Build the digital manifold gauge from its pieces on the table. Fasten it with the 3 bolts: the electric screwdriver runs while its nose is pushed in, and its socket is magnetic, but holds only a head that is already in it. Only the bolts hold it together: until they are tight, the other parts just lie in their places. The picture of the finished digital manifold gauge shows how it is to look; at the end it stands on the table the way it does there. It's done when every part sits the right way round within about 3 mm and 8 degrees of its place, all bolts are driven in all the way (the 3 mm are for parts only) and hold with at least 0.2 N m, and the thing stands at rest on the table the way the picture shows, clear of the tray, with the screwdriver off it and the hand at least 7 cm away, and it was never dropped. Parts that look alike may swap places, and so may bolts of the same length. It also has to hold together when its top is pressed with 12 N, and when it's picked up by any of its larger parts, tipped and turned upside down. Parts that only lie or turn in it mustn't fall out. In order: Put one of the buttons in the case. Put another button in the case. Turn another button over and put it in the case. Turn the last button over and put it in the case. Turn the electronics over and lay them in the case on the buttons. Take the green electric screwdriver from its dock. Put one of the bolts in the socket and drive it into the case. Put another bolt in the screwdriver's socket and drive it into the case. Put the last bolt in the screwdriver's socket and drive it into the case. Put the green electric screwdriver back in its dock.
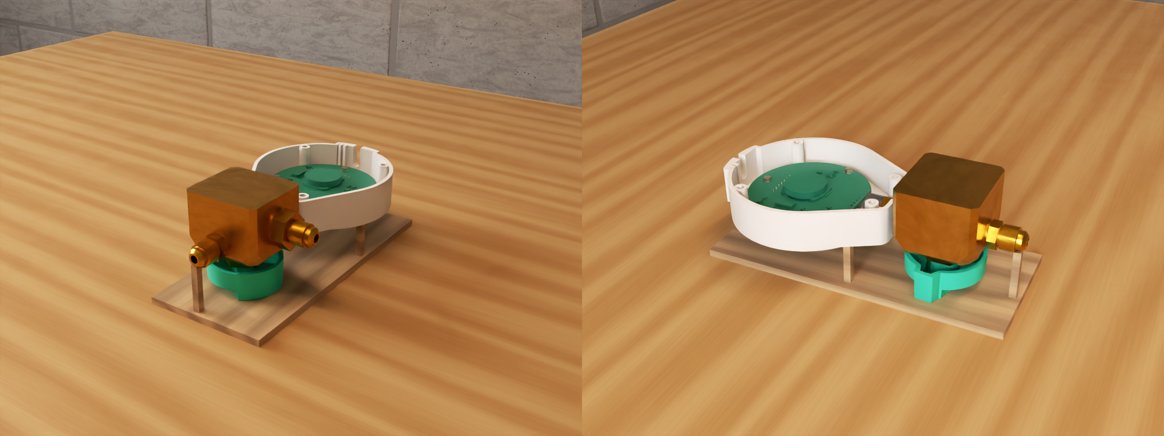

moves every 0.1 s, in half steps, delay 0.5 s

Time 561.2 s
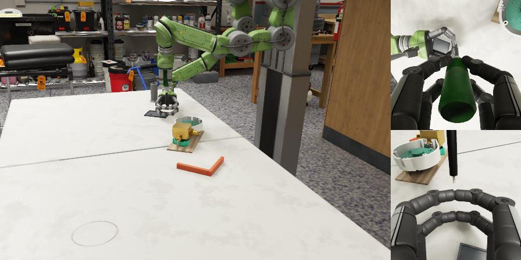C521 R469631656502539408400500498000t518494630i518504629m482506630r482494630e533564722 L470589642499594535501535406012t519515645i518487646m482496644r482506646e547544628

Li513525487
Li513525487
Li513525487
Li513525487
Li513525487
Li513525487
Li513525487
Li513525487
Li513525487
Li513525487
Li513525487
Li513525487
Li513525487
Li513525487
Li513525487
Li513525487
Li513525487
Li513525487
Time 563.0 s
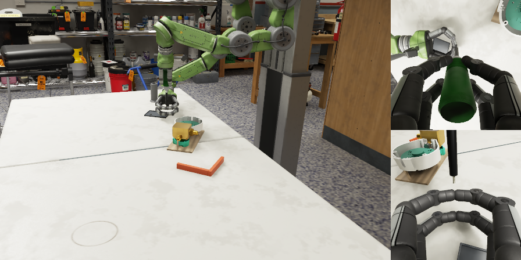C521 R469631656502539408400500498000t518494630i518504629m482506630r482494630e533564722 L470589642499594535501535406012t519515645i518487646m482496644r482506646e547544628

Li513525487
Li513525487
Li513525487
Li513525487
Li513525487
Li513525487
Li513525487
Li513525487
Li513525487
Li513525487
Li513525487
Li513525487
Li513525487
Li513525487
Li513525487
Li513525487
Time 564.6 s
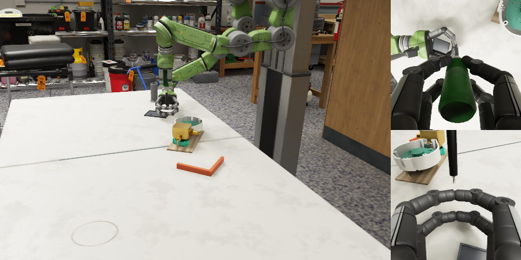C521 R469631656502539408400500498000t518494630i518504629m482506630r482494630e533564722 L470589642499594535501535406012t519515645i518487646m482496644r482506646e547544628

Li513525487
Li513525487
Li513525487
Li513525487
Li513525487
Li513525487
Li513525487
Li513525487
Li513525487
Li513525487
Li513525487
Li513525487
Li513525487
Li513525487
Li513525487
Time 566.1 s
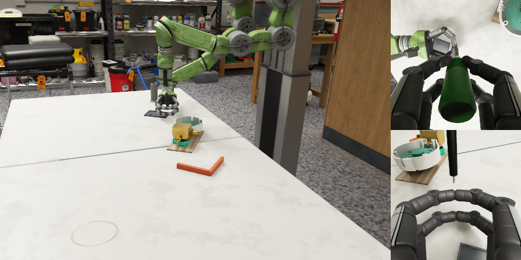C521 R469631656502539408400500498000t518494630i518504629m482506630r482494630e533564722 L470589642499594535501535406012t519515645i518487646m482496644r482506646e547544628

Li513525487
Li513525487
Li513525487
Li513525487
Li513525487
Li513525487
Li513525487
Li513525487
Li513525487
Li513525487
Li513525487
Li513525487
Li513525487
Li513525487
Li513525487
Li513525487
Li513525487
Li513525487
Li513525487
Li513525487
Li513525487
Li513525487
Li513525487
Li513525487
Li513525487
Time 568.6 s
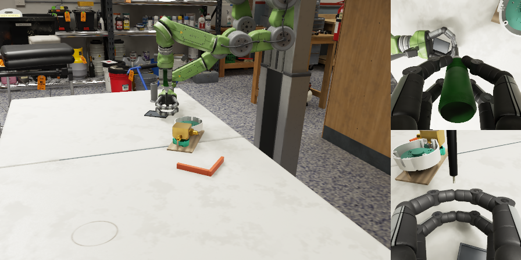C521 R469631656502539408400500498000t518494630i518504629m482506630r482494630e533564722 L470589642499594535501535406012t519515645i518487646m482496644r482506646e547544628

Li513525487
Li513525487
Li513525487
Li513525487
Li513525487
Li513525487
Li513525487
Li513525487
Li513525487
Li513525487
Li513525487
Li513525487
Li513525487
Li513525487
Li513525487
Li513525487
Li513525487
Li513525487
Li513525487
Li513525487
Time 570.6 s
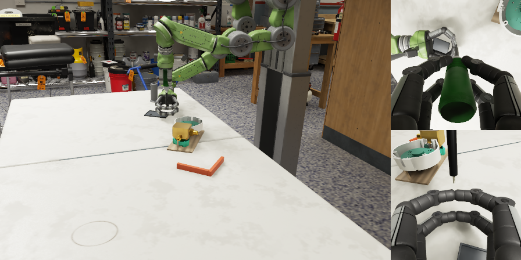C521 R469631656502539408400500498000t518494630i518504629m482506630r482494630e533564722 L470589642499594535501535406012t519515645i518487646m482496644r482506646e547544628

Li513525487
Li513525487
Li513525487
Li513525487
Li513525487
Li513525487
Li513525487
Li513525487
Li513525487
Li513525487
Li513525487
Li513525487
Li513525487
Li513525487
Li513525487
Li513525487
Li513525487
Li513525487
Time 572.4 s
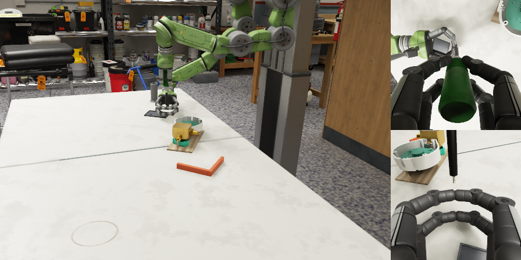C521 R469631656502539408400500498000t518494630i518504629m482506630r482494630e533564722 L470589642499594535501535406012t519515645i518487646m482496644r482506646e547544628

Li513525487
Li513525487
Li513525487
Li513525487
R501496508502500500500t500502499m500496498r500504498 L509496498498500500500i513525487
R497488526508498503500t500499499i500501499m500500499r500500499 L525492488494500499500i513525487
R490484543520494512500t500494500i500507501m500505500r500495500 L545488476490500500500i513525487
R476488551542488524500t500493500i500509501m500508500r500493500 L563478465482500501500i513525487
R465496548563482534500m500507501 L575474459476500500500i513525487
R458502541571476535500 L579472456472500497500i513525487e557502509
R453508532573472532500 L580484454470500497500i514525487
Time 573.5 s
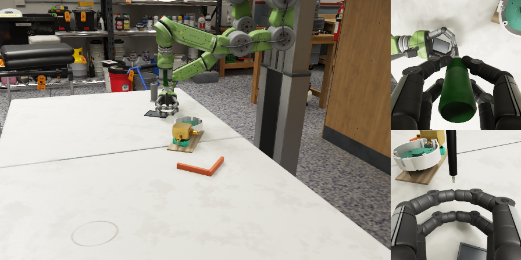C521 R469630656502539408400500498000t518494630i518504629m482506630r482494630e533564722 L471589642499594535501535406012t519515645i518487646m482496644r482506646e547544628

R448510529576470528500i500501500r500499500 L573504457470502497500i514525487
R446512529577468524500 L559524466474502497500i514525487
R444516530576466518500 L534538482484500497500i514525487
R446516531569466513500 L513538494i514525487
R450512527555472508500 L504522501i514525487
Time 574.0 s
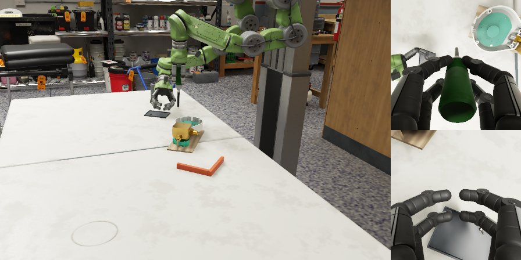C521 R463630669501573432403484482010t518487630i518513630m482513630r482487630e535559722 L487584632498598518501518402012t519515645i518487646m482496644r482506646e561544629

R465508522538482505500 Li514525487
R484502511520492504500 Li514525487
L504496501i514525487
Li514525487
Li514525487
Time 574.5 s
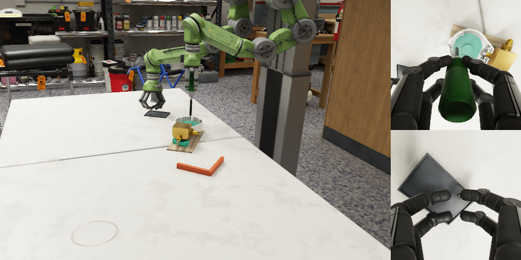C521 R449635679497599490417492445011t518486630i518514630m482514631r482486630e521555713 L498590624499600500501500400012t519515645i518487646m482496644r482506646e572550631

Li514525487
Li514525487
Li514525487
Li514525487
Li514525487
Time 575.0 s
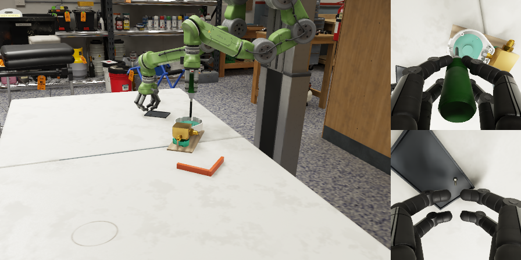C521 R444637683496600507422501438011t518486630i518514630m482514631r482486630e515554709 L499591624499600500501500400012t519515645i518487646m482496644r482506646e573551631

R502498502 Li514525487
Li514525487
Li514525487
Li514525487
Li514525487
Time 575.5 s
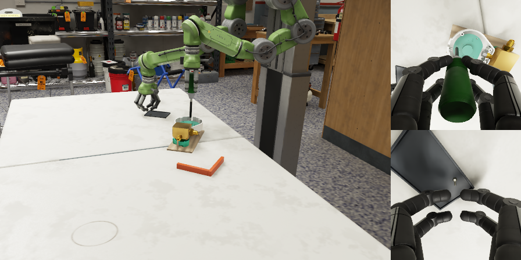C521 R444637683496600507422501438011t518486630i518514630m482514631r482486630e515554709 L498591624500600500501500400012t519515645i518487646m482496644r482506646e572551631

Li514525487
Li514525487
Li514525487
Li514525487
Li514525487
Li514525487
Li514525487
